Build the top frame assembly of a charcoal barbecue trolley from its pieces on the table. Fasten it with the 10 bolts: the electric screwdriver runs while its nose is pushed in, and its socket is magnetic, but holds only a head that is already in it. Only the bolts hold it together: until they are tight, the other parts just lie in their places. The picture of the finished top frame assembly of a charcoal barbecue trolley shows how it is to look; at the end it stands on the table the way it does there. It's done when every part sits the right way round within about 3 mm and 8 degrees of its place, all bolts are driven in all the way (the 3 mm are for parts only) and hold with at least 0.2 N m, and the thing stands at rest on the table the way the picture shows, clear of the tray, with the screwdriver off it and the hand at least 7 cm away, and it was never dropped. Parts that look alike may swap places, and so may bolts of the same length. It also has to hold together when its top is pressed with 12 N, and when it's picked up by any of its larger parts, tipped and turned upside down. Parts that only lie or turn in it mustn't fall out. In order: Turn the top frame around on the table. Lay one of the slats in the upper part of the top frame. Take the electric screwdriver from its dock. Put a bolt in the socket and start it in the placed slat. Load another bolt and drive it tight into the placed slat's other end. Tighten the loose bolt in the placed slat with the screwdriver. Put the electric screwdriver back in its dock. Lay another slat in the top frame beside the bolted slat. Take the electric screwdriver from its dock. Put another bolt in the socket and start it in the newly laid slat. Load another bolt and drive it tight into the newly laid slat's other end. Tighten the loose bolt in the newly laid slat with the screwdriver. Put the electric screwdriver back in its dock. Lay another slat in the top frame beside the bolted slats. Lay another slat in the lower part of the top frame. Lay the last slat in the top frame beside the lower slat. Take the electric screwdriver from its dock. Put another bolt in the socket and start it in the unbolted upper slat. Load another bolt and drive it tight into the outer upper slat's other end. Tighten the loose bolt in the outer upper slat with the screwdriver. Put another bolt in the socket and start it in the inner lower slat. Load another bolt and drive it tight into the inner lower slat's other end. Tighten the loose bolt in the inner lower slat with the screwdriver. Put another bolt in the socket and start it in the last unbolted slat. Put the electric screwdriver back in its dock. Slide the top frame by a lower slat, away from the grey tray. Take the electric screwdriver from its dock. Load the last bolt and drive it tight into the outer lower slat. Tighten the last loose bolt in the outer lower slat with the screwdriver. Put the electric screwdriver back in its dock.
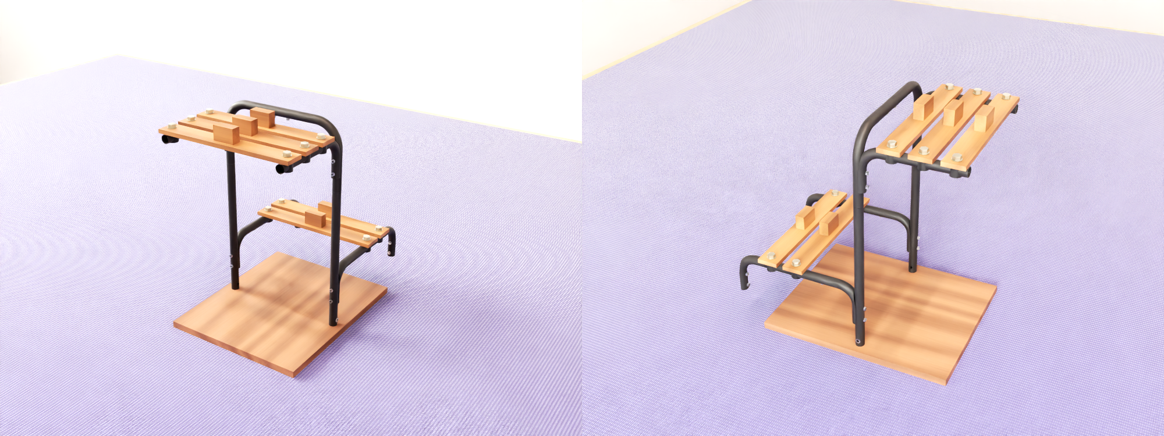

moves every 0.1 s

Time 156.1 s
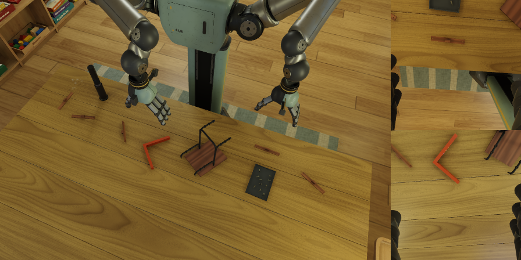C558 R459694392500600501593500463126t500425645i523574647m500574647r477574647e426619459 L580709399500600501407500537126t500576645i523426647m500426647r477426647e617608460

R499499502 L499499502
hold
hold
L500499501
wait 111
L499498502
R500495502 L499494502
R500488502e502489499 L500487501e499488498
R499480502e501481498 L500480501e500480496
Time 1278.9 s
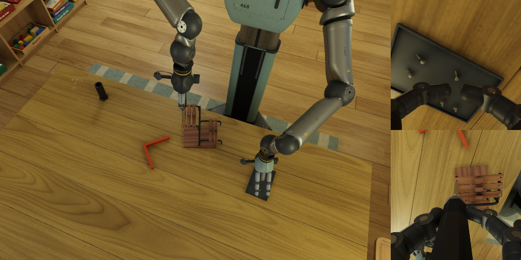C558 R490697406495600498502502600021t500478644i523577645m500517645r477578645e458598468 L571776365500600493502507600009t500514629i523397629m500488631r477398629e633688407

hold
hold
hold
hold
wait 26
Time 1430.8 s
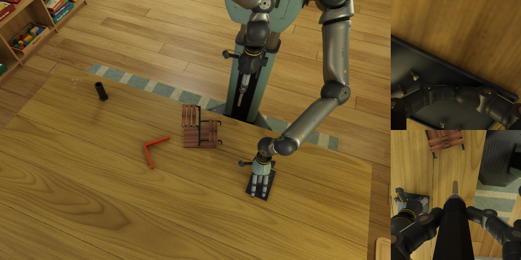C558 R548689421497600500520501598021t500479644i523577645m500517645r477578645e488590452 L570784364499599488507512599000t500509626i523411639m500494629r477414641e633693412

L502504503i500507504
L502501503
L502495503501501500500
L502489503501503500500i500507504m500504498
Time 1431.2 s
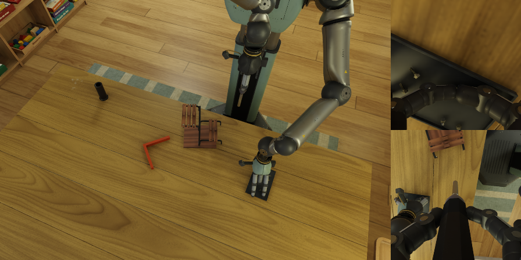C558 R548689420497600500520501598021t500479644i523577645m500517645r477578645e488590452 L570782365499599488508512599000t500509627i523414641m500494629r477418643e633693411

L501484503501508499500t500498500i500507504
L500483501501514498500i500505502
L499487501501520497500
L499492501500524497500t500497499
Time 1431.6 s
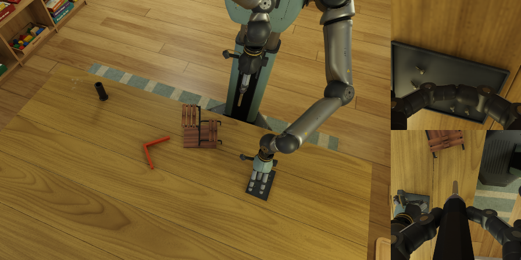C558 R548689420497600500520501598021t500479644i523577645m500517645r477578645e488590453 L570777365499599489531510594000t500509628i523421644m500494629r477419644e634691409

L499495501501526497500
L500496500501526497500
L500497501501526497500
L500497502501527497500
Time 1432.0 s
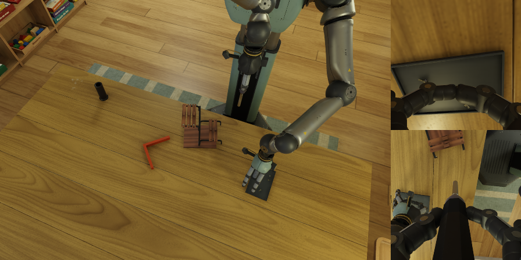C558 R548689420497600500520501598021t500479644i523577645m500517645r477578645e488590452 L570776365500600491566507575000t500508628i523421644m500494630r477419644e634688407

L500497501501527497500
L500497501501527498500
L499496500500527498500
L499497501500526498500
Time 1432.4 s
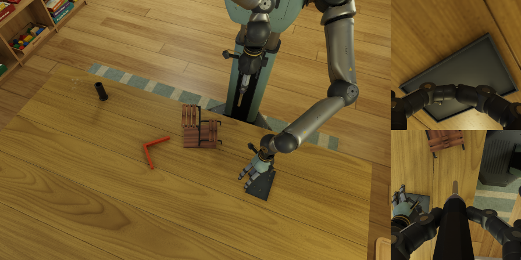C558 R548689420497600500520501598021t500479644i523577645m500517645r477578645e488590452 L570775365500600492591504542000t500508628i523421644m500494630r477419644e634685405

L499497501501527498500
L500497501501527498500
L500498502501527498500
L499498502501527498500m500504498
